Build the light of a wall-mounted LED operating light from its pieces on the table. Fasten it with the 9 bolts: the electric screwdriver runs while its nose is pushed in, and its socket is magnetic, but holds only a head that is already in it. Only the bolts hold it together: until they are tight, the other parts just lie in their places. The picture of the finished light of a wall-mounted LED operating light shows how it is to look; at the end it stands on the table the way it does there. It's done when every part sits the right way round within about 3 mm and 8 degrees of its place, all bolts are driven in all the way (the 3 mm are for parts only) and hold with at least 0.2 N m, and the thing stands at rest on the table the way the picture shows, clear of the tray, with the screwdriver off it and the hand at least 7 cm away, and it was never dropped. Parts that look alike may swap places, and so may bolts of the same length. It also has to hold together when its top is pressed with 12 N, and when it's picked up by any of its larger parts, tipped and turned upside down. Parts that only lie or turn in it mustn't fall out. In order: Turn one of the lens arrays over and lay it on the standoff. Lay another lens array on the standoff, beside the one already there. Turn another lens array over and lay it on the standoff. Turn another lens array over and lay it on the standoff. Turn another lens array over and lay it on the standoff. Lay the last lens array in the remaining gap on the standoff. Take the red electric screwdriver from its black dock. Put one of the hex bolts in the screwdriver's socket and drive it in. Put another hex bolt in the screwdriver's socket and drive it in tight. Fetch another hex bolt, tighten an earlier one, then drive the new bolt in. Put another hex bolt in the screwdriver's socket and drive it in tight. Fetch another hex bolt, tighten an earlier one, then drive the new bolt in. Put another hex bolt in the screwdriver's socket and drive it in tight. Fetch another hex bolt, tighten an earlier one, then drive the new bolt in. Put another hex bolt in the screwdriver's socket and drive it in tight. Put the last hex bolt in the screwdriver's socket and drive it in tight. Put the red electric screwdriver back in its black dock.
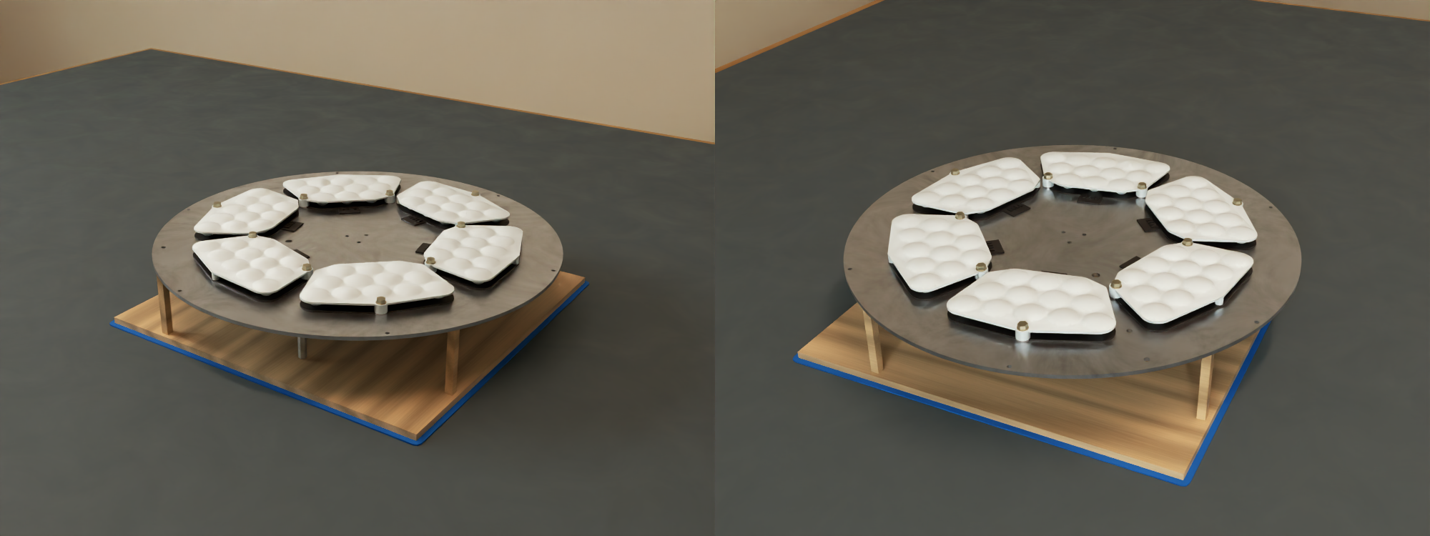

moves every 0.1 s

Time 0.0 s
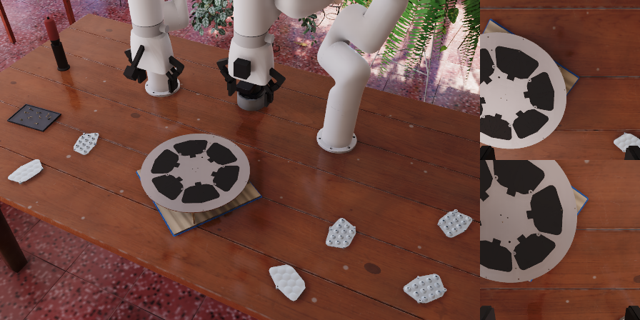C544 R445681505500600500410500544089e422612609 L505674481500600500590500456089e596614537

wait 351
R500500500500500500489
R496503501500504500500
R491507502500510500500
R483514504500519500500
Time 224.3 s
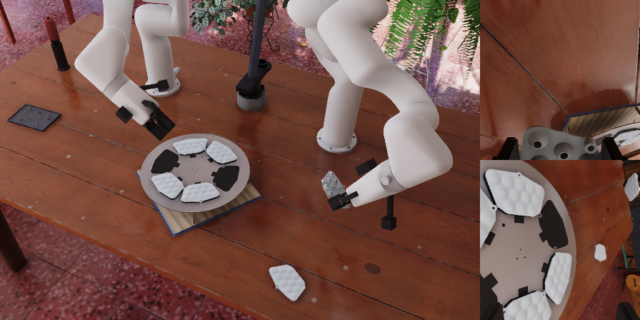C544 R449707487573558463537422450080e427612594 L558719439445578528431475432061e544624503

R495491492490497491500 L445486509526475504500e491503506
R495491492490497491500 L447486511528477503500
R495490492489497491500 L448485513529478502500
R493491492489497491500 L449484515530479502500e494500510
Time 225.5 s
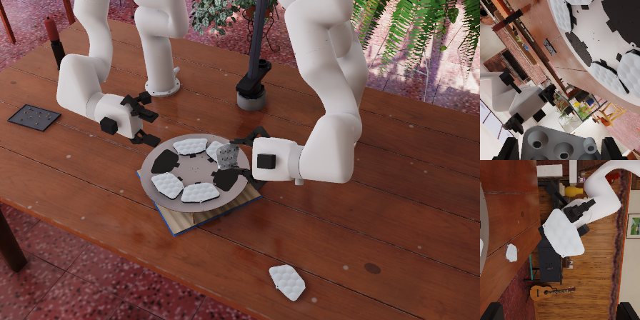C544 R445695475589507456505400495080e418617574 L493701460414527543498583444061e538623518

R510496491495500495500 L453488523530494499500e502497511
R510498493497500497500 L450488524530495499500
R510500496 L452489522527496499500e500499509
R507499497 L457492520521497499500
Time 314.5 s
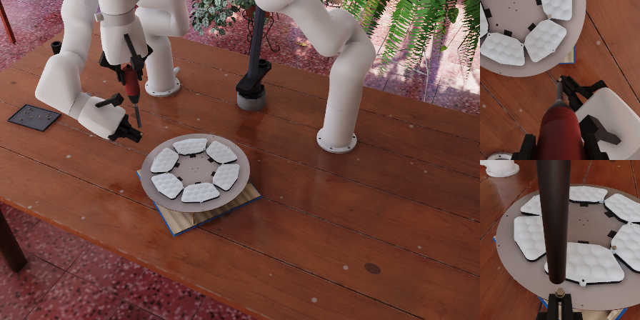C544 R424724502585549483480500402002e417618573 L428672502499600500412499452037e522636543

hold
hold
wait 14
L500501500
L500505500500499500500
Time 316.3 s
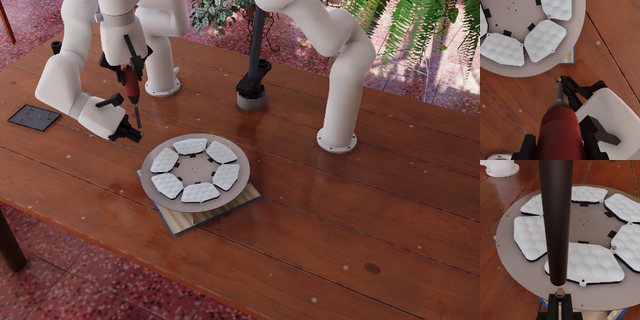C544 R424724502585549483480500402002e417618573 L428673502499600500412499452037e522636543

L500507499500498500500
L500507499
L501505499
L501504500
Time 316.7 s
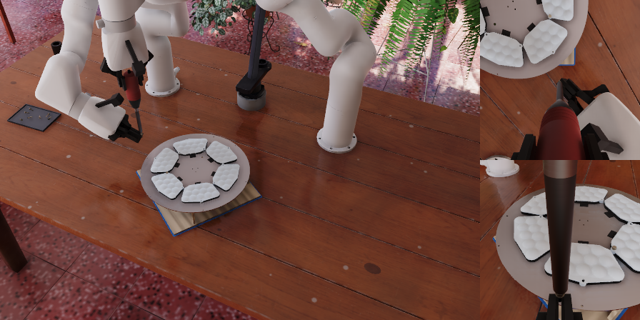C544 R424724502585549483480500402002e417618573 L428676502499600500413499450037e522637545

L500502501
hold
L500500500
L501500500
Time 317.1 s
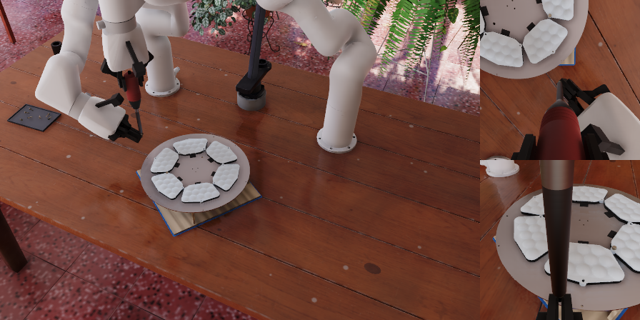C544 R424724502585549483480500402002e417618573 L428677502499600500413499450037e522636545

L501501500
hold
L500500499
L500501499
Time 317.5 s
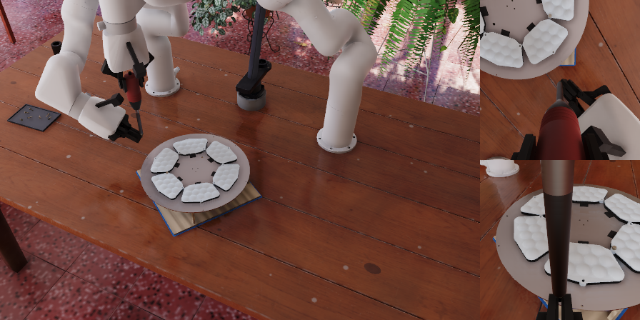C544 R424724502585549483480500402002e417618573 L429677502499600500413499450037e523636546

L500502500
hold
hold
L500499500
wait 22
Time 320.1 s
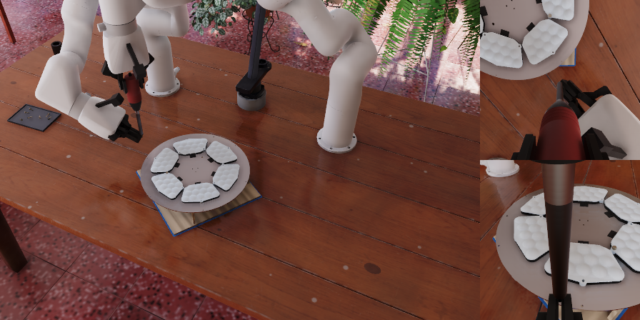C544 R424724502585549483480500402002e417618573 L428678502499600500413499450037e523636546

R500500500500500500514
R500500500500500500505
hold
hold
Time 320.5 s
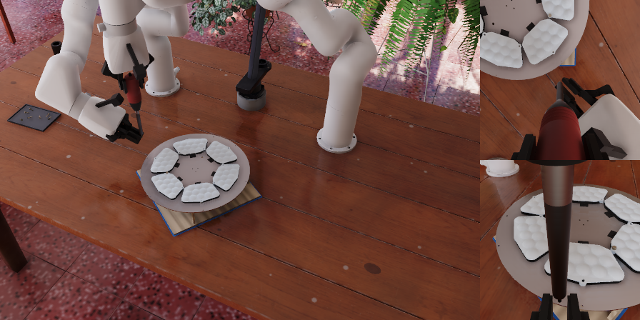C544 R424724502585549483480500402011e417618573 L428678502499600500413499450037e523636546

hold
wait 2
R494500501 L504497499
R487501503 L510496496e505497506
R475503509504501503500 L517497487
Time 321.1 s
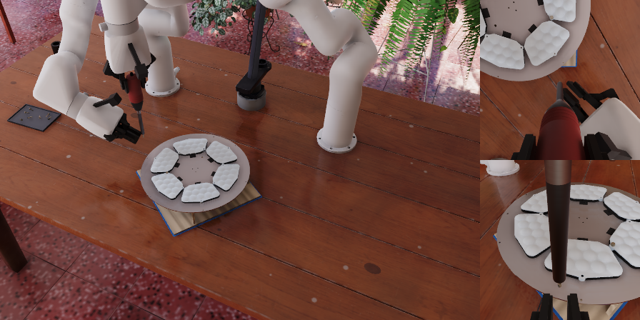C544 R423724502585549483480500402011e417618572 L430678501499600500413499451037e524636547

R465505518509502507503e499499503 L523502476
R457505523512504511500 L526504467
R457506525515505513500 L526505465
R454506527517506515500 L527506463
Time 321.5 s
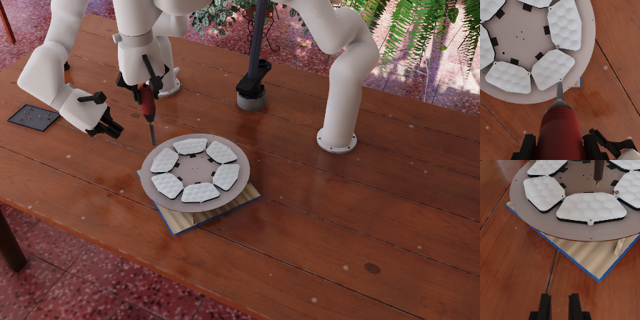C544 R405727512577563488474513404014e416617575 L441679489499600500413499451037e528632548

R454505529517507516495 L528507462e504495496
R455506530516507517500 L528508462
R455507529516508517500 L527510463500500499500
R455508529515508517505 L525510465
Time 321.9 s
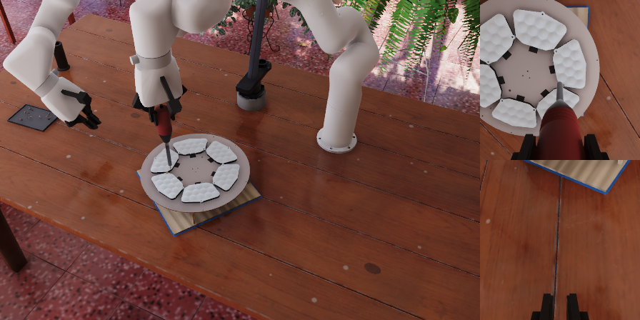C544 R388729522561579496461525411010e416616580 L451683475499600500413499451037e529630545

R456508530514509518500 L521512471
R457507529514509518500 L513512483
R458506527513509518500 L507510492
R456506527513510519500 L502506498
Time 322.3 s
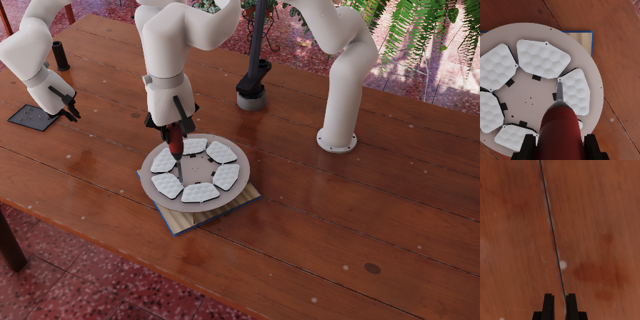C544 R366732536537593508440530426008e416615583 L459689464499600501413500450037e530629543

R456507529512510520500
R457507529511510520500
R458507529510510520500
R458508527509510520500
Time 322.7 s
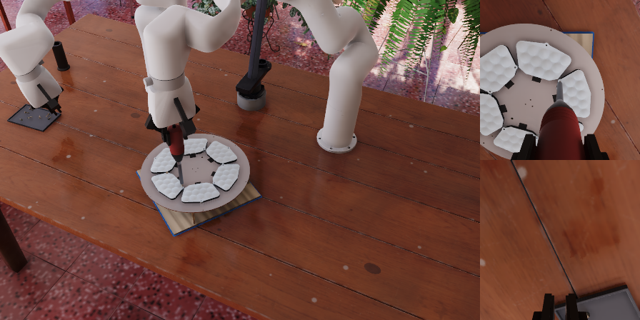C544 R348735549512597519422521441008e415615583 L459689464500600500413500450037e530629544

R456510527508510520500e499505483
R459513524507509519500
R466515520506508517500
R477516514504506512500
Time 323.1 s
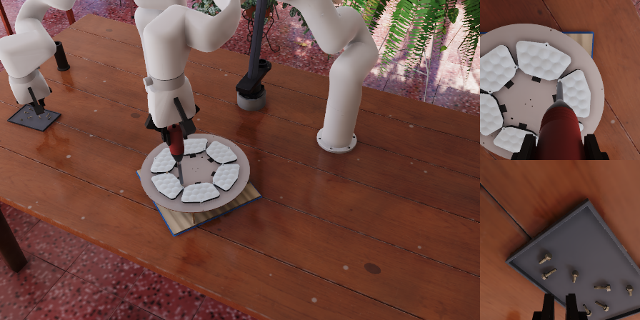C544 R331740559490595529411505454008e414618574 L459689464500600500413500450037e530629544

R489514506502502507500
R497509501500500503500
R500504500
hold
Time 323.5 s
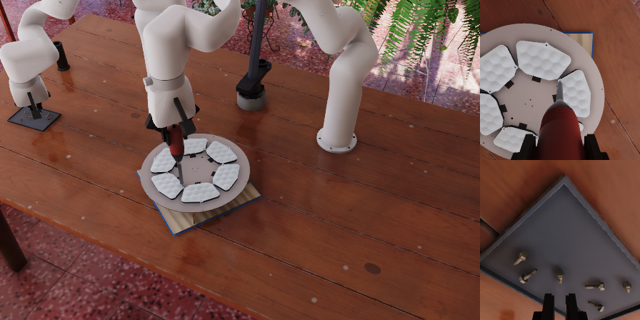C544 R328744561485594531410500456008e413620570 L459689464500600500413500450037e530629544

hold
hold
hold
hold
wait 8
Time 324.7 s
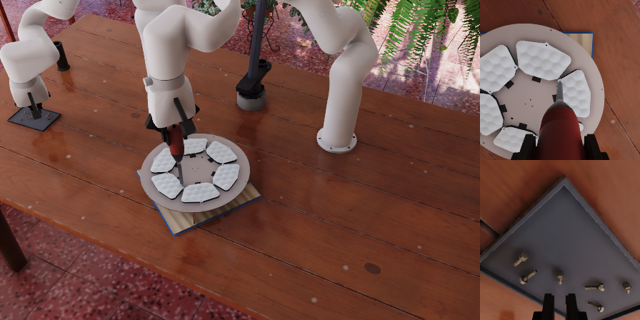C544 R328744561485594530410500456008e413620570 L459689464500600500413500450037e530629544

hold
hold
hold
hold
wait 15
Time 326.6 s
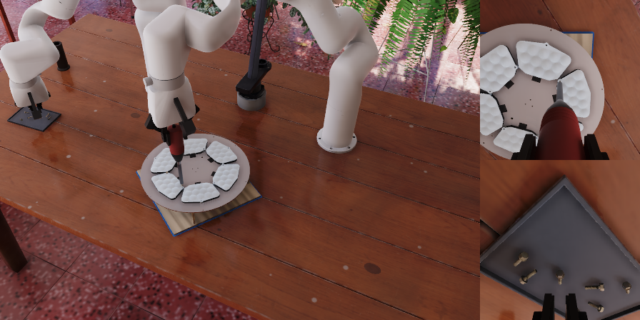C544 R328744561485594530410500456008e413620570 L459689464500600500413500450037e530629544

hold
R500501500
R501506499 L500500500
R501511499 L500501500
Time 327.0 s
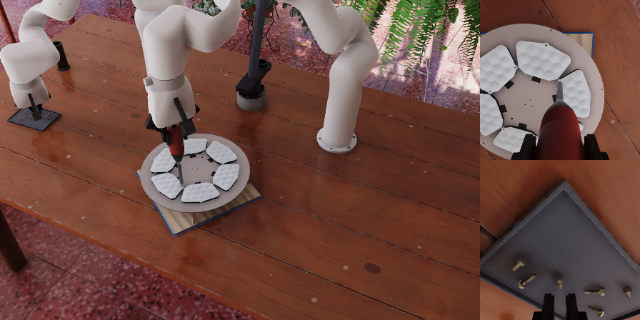C544 R328745560485594530410500456008e413621569 L459689464500600500413500450037e530629544

R501510499 L500501500
R500506500 L499501500
R500503499500500500500
L500500500
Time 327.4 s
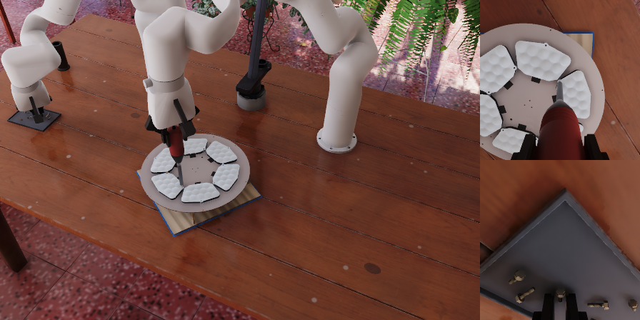C544 R328748560485594531410500456009e412622567 L459690464500600500413500450037e529630544

R499502500 L500500500
hold
L500500500
hold
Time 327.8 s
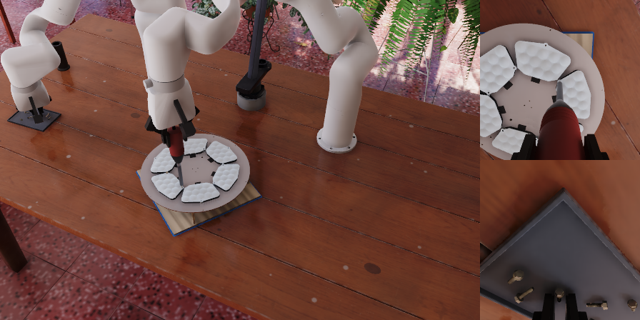C544 R328748560485594531410500456008e412622567 L459691464500600500413500450037e529630544

R500502500500500500495
hold
L500500500
hold
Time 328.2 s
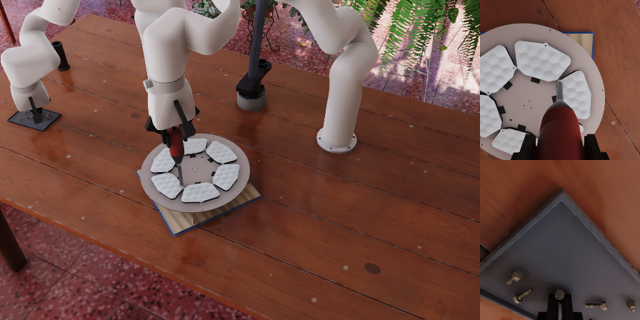C544 R328748560485594531410500456002e412622567 L459691464500600500413500450037e529630544

hold
R501502501
hold
hold
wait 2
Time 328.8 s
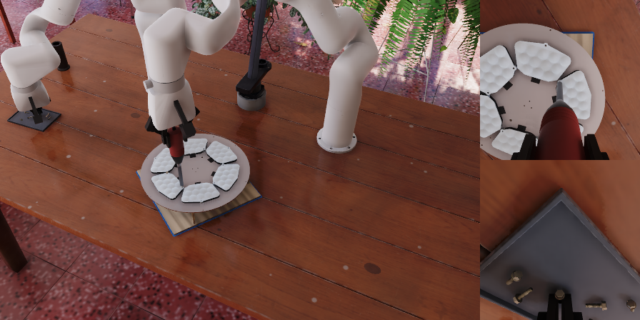C544 R328748560485594530410500456002e412622567 L459691464500600500413500450037e529630544

L500500500
hold
hold
hold
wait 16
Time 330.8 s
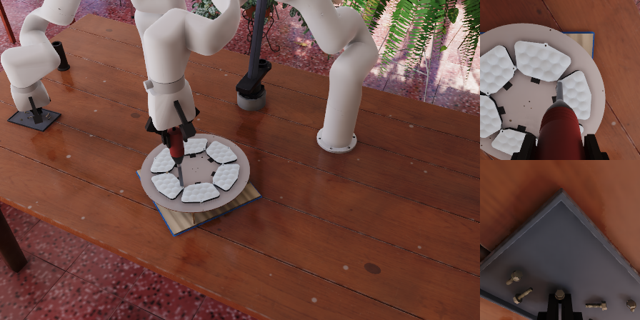C544 R328748560485594530410500456002e412622567 L459691464500600500413500450037e529630544

L501499501
hold
L501499501
hold
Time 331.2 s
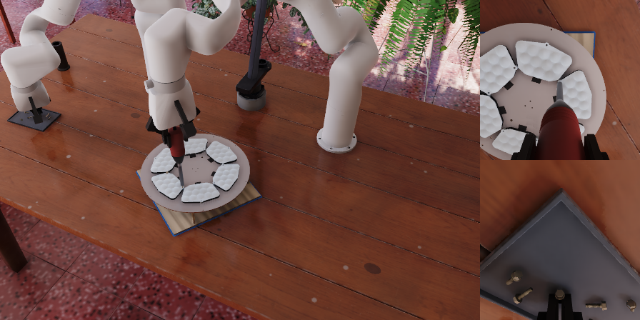C544 R328748560485594530410500456002e412622567 L459691464500600500413500450037e530629544

L500500500
L500501499
L500502499
hold
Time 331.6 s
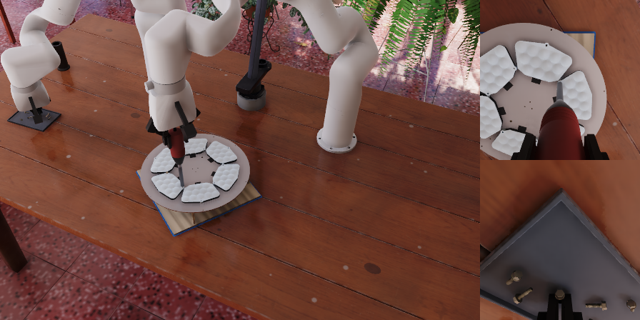C544 R328748560485594530410500456002e412622567 L459692464500600500413500450037e529630544

L500500500
L500500500
hold
L500500500
hold
L500500500
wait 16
R501500501 L500501500
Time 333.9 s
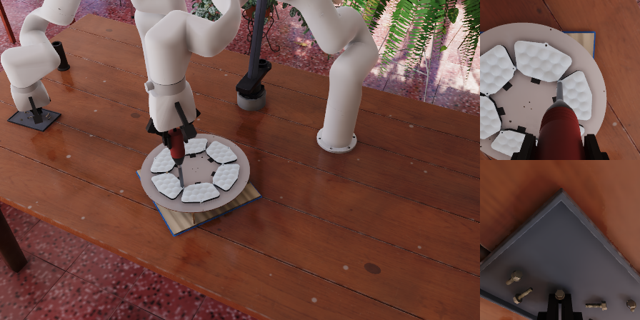C544 R328748560485594530410500456002e412622567 L459693464499600500413500450037e529630544

R502493500 L500502500
R505484498500499498500 L500504500
R516475489499495493500 L500506500
R530474481499492486500 L500506500
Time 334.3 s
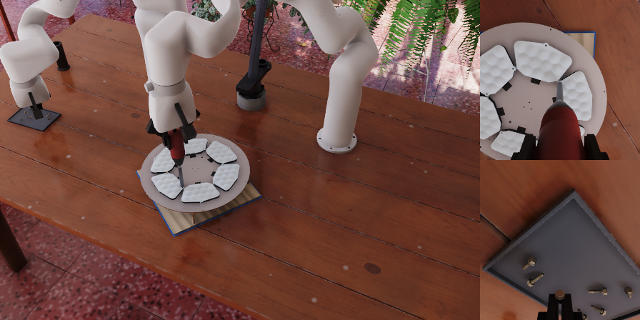C544 R331742558489595530411504454002e414619573 L459693464499600501413500450037e529630544

R539477476498489482500 L500505501
R543483475497488480500 L500505501e497504505
R546488473496487479500
R548491472495486478500
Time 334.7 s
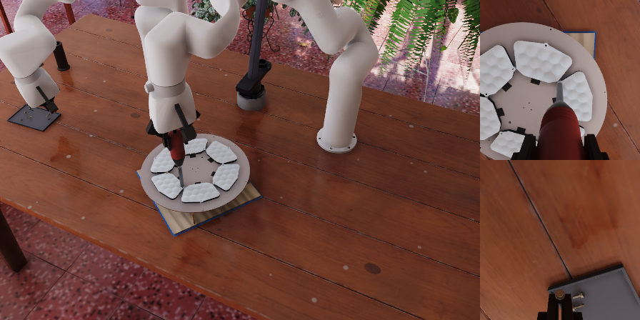C544 R349734548509596525425524439002e416615582 L459693464500600501413500450037e528631545

R547493472494487478500 L500505501
R546494472493487479500
R547495470492487479500
R545495471492488479500
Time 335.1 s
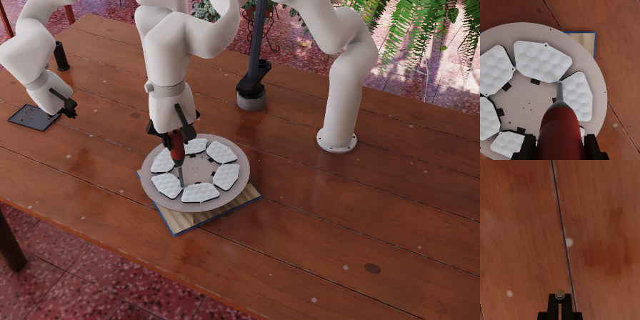C544 R368731536533592520447536423002e417615580 L459694464500600500413500450037e528631545

R546495471490488479500
R546495472489488480500
R547496471488489480500 L500505500
R548496470488489480500
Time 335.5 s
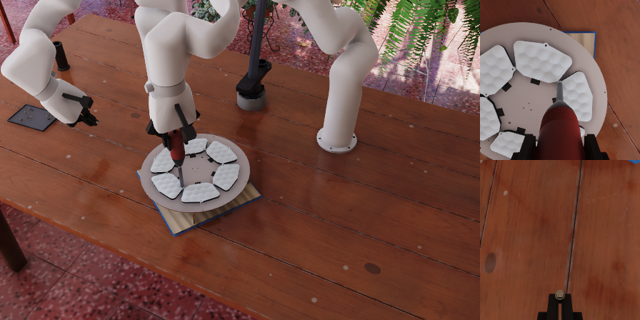C544 R388729524555582515473535410002e417617576 L459694464500600501413500450037e528631545

R546495471487490480500
R545494471486491480500
R544495471485492480500
R543495472484492481500
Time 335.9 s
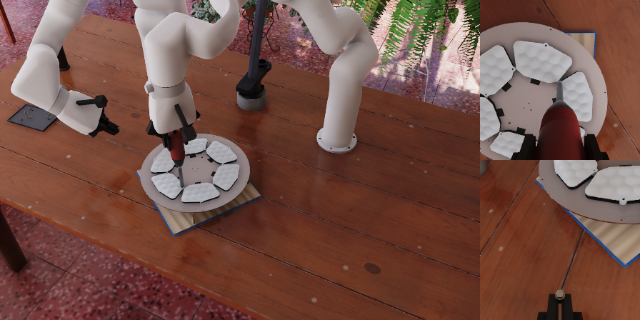C544 R405727513572568511493523403002e416620569 L459694464500600501413500450037e528631545

R541495474485493483500
R536495477487495485500 L500505501
R526497484491497489500
R515499491494499493500
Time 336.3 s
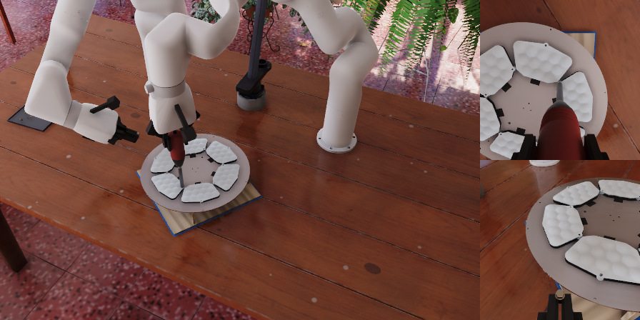C544 R421725503585552507506504400002e415623564 L459694464500600501413500450037e528631545

R507500495
R503500499499500499500
L500505500
hold
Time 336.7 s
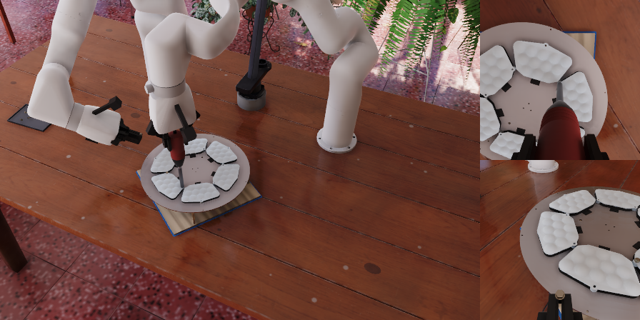C544 R424725501587549506507500400002e415624563 L459694464500600501413500450037e528631545

hold
hold
hold
hold
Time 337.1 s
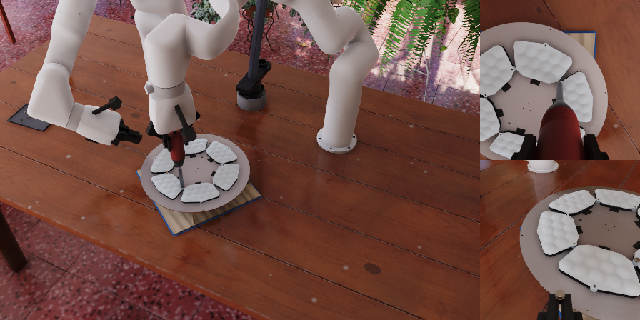C544 R424725502587549506506500400002e415623563 L459694464500600501413500450037e528631545

L500505501
hold
hold
hold
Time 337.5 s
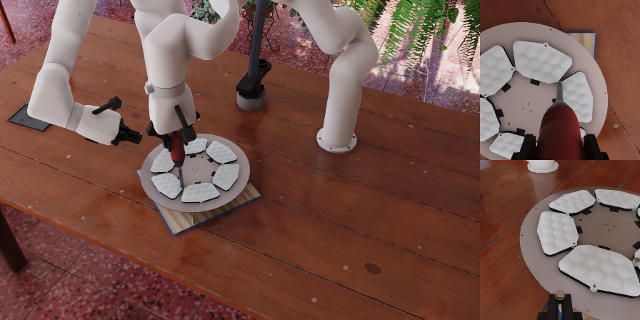C544 R424725502587549506506500400002e415623563 L459694464500600501413500450037e528631545

L500505500
hold
hold
hold
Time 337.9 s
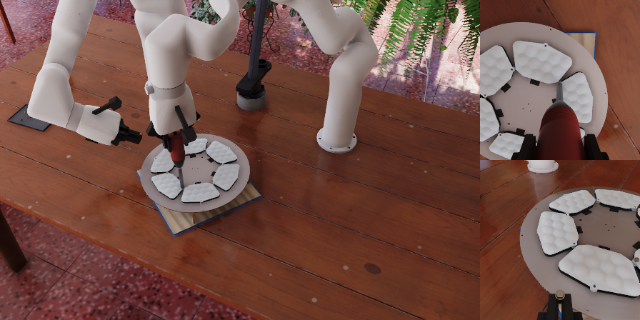C544 R424725502587549506506500400002e415624563 L459695464500600501414500450037e528631545

hold
hold
L501505501
L501504501
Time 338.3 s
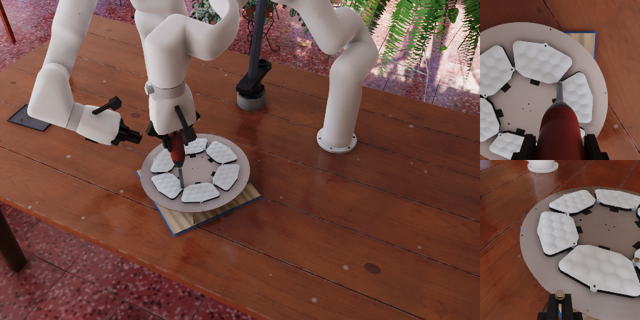C544 R424725502587549506506500400002e415624563 L459695464500600501413500450037e528631545

L500501501
L500497500
L501493500
L501490501
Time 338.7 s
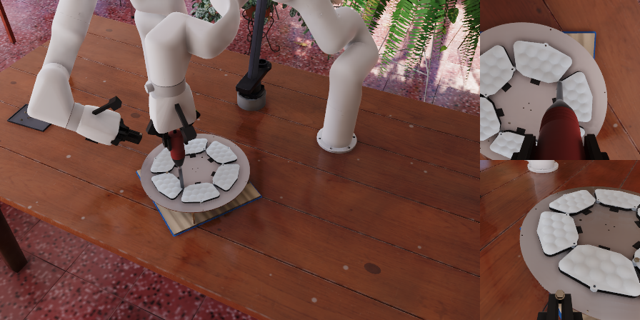C544 R424725502587549506506500400002e415624563 L459694464499600500413499450037e529630545

L500485501
L498485500
L498489500
L499493500
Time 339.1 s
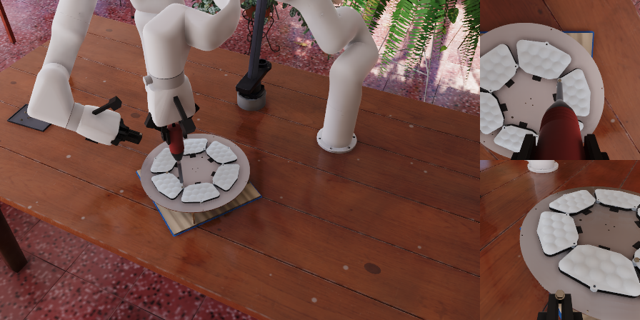C544 R424725502587549506506500400002e415624563 L459689464500600500413500450037e529629544

L500495500
hold
hold
hold
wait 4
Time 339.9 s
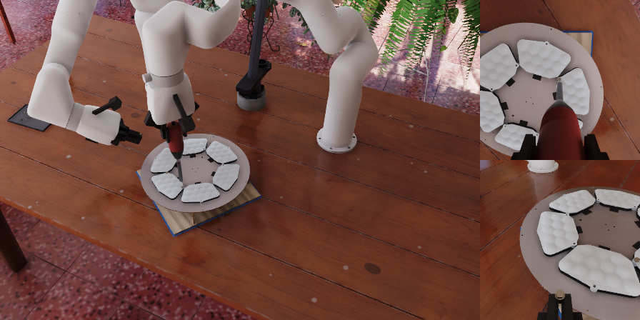C544 R424725502587549506506500400002e415624563 L459687464500600500413500450037e530629544

hold
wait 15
L498497502500503500500
L495493506500506500500
L488491514500514500500
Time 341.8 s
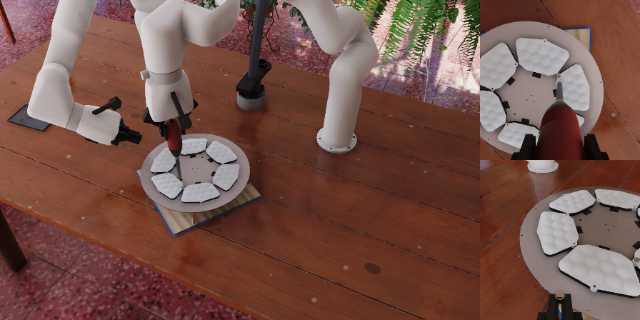C544 R424725502587549506506500400002e415624563 L458686466500600500410500456037e530629544

L481493523500522500500
L478497527500526500500
L480499524500524500500
L486502515500517501500
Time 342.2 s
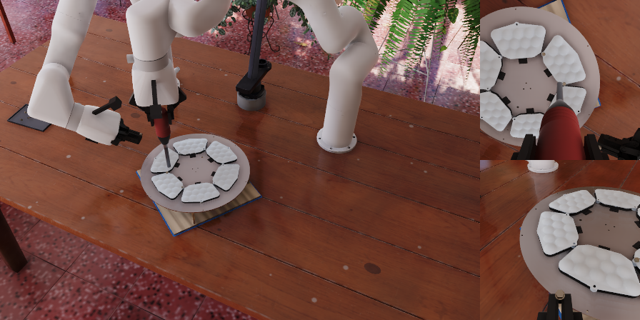C544 R424725501587549506507500400002e415624563 L449685476500600500400500490037e531628544

L492505509500509501500e498503503
L497504504
L499501502500501500500
hold
